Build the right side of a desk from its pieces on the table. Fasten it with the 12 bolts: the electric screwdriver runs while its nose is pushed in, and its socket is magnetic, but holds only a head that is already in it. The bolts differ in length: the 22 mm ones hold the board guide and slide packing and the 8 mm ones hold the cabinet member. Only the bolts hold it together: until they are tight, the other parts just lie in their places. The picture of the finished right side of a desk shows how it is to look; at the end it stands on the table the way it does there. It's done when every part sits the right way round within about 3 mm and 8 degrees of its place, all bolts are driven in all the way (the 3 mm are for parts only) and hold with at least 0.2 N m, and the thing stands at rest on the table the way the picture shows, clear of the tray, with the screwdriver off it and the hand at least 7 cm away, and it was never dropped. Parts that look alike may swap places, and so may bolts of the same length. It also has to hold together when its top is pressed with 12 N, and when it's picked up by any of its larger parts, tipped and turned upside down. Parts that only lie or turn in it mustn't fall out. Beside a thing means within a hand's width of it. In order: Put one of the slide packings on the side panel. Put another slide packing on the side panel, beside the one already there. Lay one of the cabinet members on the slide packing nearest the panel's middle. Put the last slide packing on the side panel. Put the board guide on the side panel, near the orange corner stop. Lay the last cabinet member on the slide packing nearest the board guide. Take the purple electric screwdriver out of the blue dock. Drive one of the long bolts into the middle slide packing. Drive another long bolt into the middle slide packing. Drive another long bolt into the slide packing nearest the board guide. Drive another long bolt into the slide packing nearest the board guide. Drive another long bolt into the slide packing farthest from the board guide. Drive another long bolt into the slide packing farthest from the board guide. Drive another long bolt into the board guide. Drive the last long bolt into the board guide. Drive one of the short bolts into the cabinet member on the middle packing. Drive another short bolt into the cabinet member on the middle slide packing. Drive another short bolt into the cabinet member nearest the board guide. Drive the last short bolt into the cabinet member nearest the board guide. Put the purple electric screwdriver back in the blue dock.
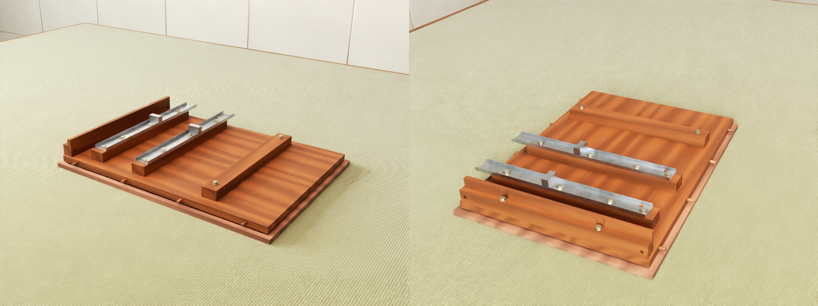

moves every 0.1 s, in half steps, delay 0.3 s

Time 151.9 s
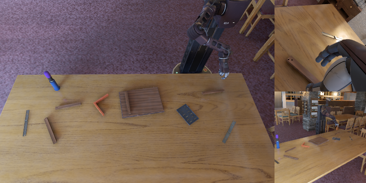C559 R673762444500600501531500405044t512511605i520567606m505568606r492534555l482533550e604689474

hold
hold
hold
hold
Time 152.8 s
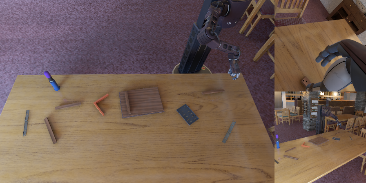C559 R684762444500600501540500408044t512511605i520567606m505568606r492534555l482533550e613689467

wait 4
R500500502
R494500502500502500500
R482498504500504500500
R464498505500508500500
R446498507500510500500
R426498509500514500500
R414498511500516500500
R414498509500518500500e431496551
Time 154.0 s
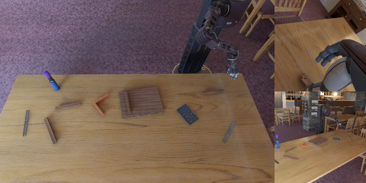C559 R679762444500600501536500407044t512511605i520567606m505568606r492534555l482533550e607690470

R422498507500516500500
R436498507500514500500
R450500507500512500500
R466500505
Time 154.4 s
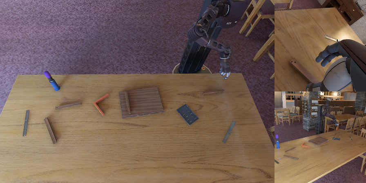C559 R663762446501600501526500403044t512511605i520567606m505568606r492534555l482533550e594689480

R480500502500504502500
R490498500
hold
hold
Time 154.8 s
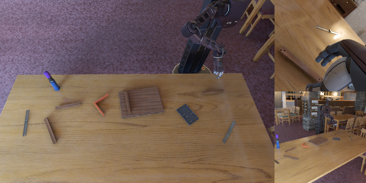C559 R653762446501600500520500402044t512511605i520567606m505568606r492534555l482533550e588690486

hold
hold
R502500502
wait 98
R504504496498500500500
R506514490494502498500t500501500m500499500
R508530482490500498500
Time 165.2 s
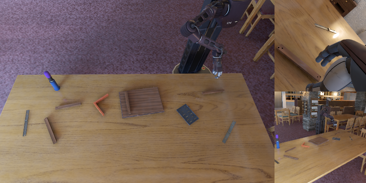C559 R652762446501600501519500402044t512511605i520567606m505568606r492534555l482533550e588690486

R510544474484500496500i500499500
R513560460478500496500m500499500e530538476
R517576450472502494500t500501500m500499500
R519584446470502494500
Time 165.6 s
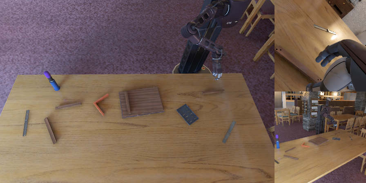C559 R654767443502600494519494402043t512512605i520567606m505567606r492534555l482533550e590693484

R517584452470500494500e544568477
R513574464476500496500
R510566476484500496500
R508550486490500498500
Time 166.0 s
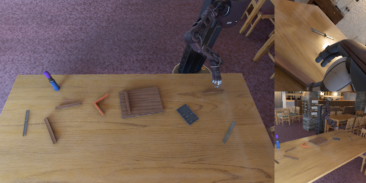C559 R657784431506596474518474405041t512513605i520566606m505566606r492534555l482533550e598704478

R504536496
R502520500
R500512502
hold
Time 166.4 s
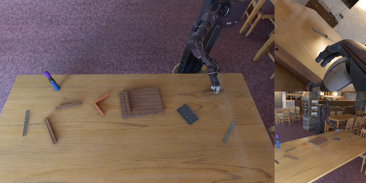C559 R658793428507595469517468407041t512513605i520566606m505566606r492534555l482533550e604713477

hold
Rt500501500i500497500m500498500
R500502500500502500500t500505500i500494500m500495500
Ri500494500m500495500
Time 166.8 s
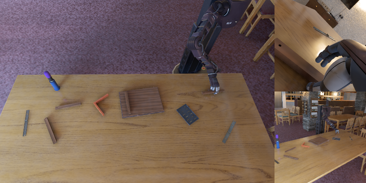C559 R658794429507595469517468407040t512513605i520566606m505566606r492534555l482533550e604714477

Rt500505500i500493500m500494500
Rt500504500i500493500m500494500
Rt500504500i500493500m500494500
Rt500505500i500493500m500494500
Rt500505500i500493500m500494500
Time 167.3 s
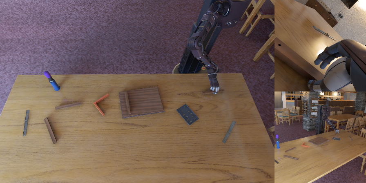C559 R658794428507595469517468407028t512518605i520558606m505559606r492534555l482533550e604714477

Rt500501500i500497499m500494500
Rt500502500i499496499m500499500
Rt501508498i499494498m500498498r500500499l500500499
Ri499495499r500500498l500500498
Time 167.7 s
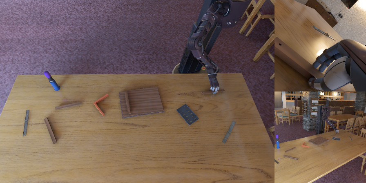C559 R658794428507595469517468407018t512522605i521552607m505552606r492534555l482533550e604714477

Rt501507498
Rm500499500r500500498l500500498
hold
Rr500501498l500501498
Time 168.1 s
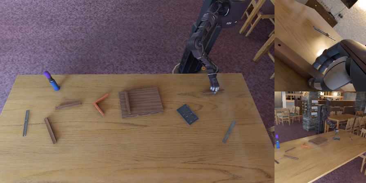C559 R658794428507595469517468407017t513522605i521551606m505552605r492534554l482533549e604714477

Rm500498499
R502498500502500500500
R502498500508498502500
R502496498518498504500
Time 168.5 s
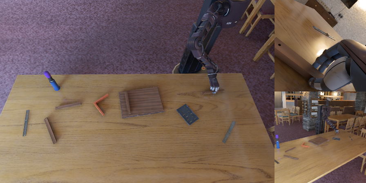C559 R658794428507595469517468407017t513522605i521551606m505552605r492534551l482534546e604714477

R502494494528498506500e510464480
R502492492534500505500t500507499
R502492490536500507500e514464480
R504494492536500507500
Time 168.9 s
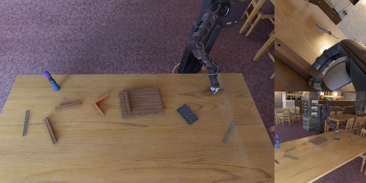C559 R658794428505598479518479404017t513522605i520551606m505552605r492535551l482534546e605711475

R504494492538500507500t501507499e522474482
R504494490538500507500e526476480
R504496490538500505500e528482482
R504498490536500505500e532488482
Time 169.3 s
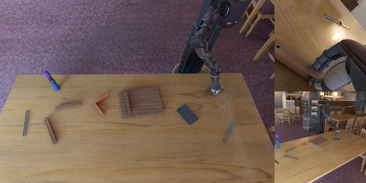C559 R658794427500600504518503402017t512522605i520551606m505552605r492535551l482534546e608704471

R504498490536500507500t502507499e536496483
R504498492538500507500
R504500492538500507500
R504500492538500507500
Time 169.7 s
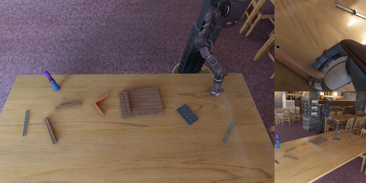C559 R658793425495595531518531407017t512522605i520551606m505552605r492535551l482534546e614702468

R504500492538500507500t501507498
R504500494534500505500
R504500496526500504500
R504500500516500502500
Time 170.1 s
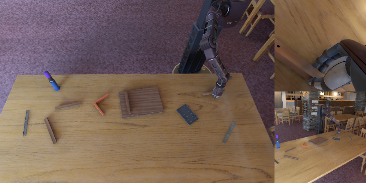C559 R659794424491585552515552416017t512522605i520551606m505552605r492535551l482534546e624705465

R502500502508500502500
R500498502
Rt502507499
hold
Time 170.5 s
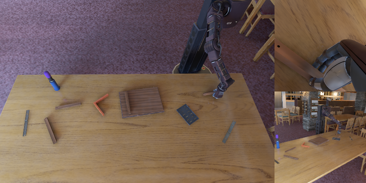C559 R659794424490577563514563424017t512522605i520551606m505552605r492535551l482534546e631709464

Rm500499500
R502498502498500500500t501505499i499497499
R500498500492500498500t500501500i500499500
R500496498484500498500t500499500i500501500m500501500
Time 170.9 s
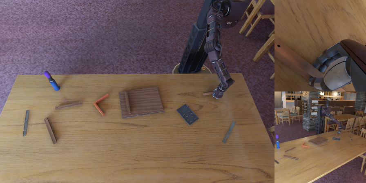C559 R659794423490577563514563424017t513522605i520551606m505552605r492535551l482534546e631709464

R500494496474500496500t500497500i500503500m500503500
R502494496466500495500t500500499i500500499m500501500
R502494494462500493500t500496500i500509500m500505500r500500501l500500501
R502494496460500493500i500509500m500506500r500500502
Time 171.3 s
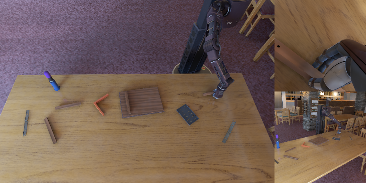C559 R659793422491583555515556418020t512520605i520552606m505553605r492535551l482534546e627707465

R502494494458500493500t500497500i499508500m500506500r500499503l500500501
R502494496458500493500t500497500i499504499m500505500r500499503l500499503
R504494494460500493500i500503499m500504500
R504494494462500493500t500496500i500504500m500505500
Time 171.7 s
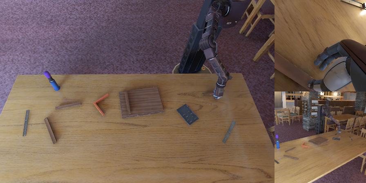C559 R659793420495595531517531407031t512517605i520561606m505560605r492534553l482534547e619702466

R504492494468500494500i500504500m500504500
R502490498476500496500t500496500i500503500m500504500
R500490508486500498500
R498496518i500501500
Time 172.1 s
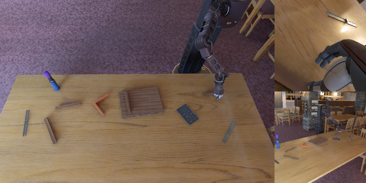C559 R660792418500600507518506402039t512514605i520566606m505565606r492533555l482533550e612705470

R496504522
R496514518
R500516508
R502514498
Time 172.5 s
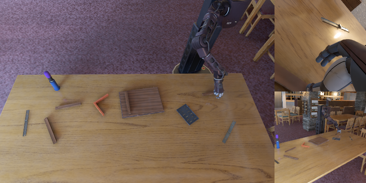C559 R660791420501600500518500402044t512511605i520567605m505568606r492533555l482533550e609706472

R504506490
R504504488
R504502484
R504500482t501505500
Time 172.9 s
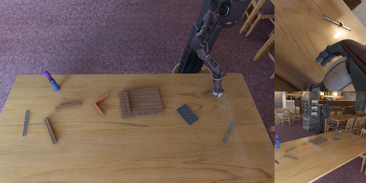C559 R660793420501600501518500402046t512509605i520567605m505568606r492533555l482533550e609708472

R504500480t502507500
R504498482t502508500
R504496484t502508499
R504488488t501505499
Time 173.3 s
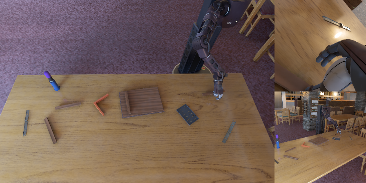C559 R660793417501600501518501402048t512507605i520567605m505568606r492533555l482533550e611708471

R502472498t500499500e494480496
R498458510t499497501
R490442530
R485432550t499498500
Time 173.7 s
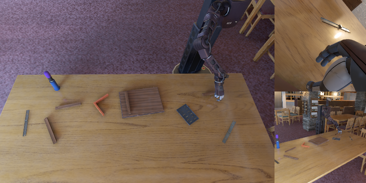C559 R661791414501600501518501402041t514514604i520567605m505568606r492533555l482533550e612706470

R481424566e436454533
R481422572
R481424572
R483430566
